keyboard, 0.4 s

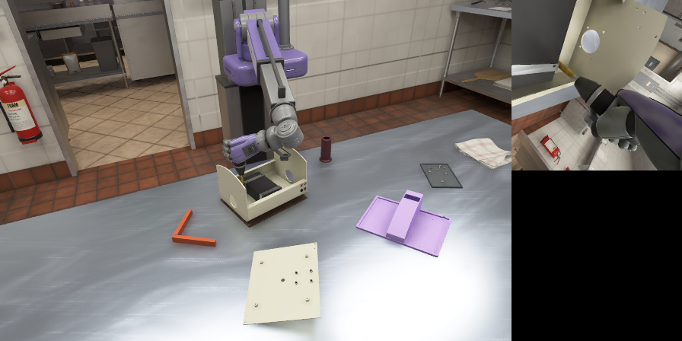R -129 547 997, -62 20 76, -71 26 -65, 0, tips 37 65 102, 19 31 75, 5 29 74, -8 26 68, -19 28 64. Base. Camera 711, -3 53 84, 100 6 0

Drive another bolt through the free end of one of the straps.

> d1 r5 s1 ring -1 0 0
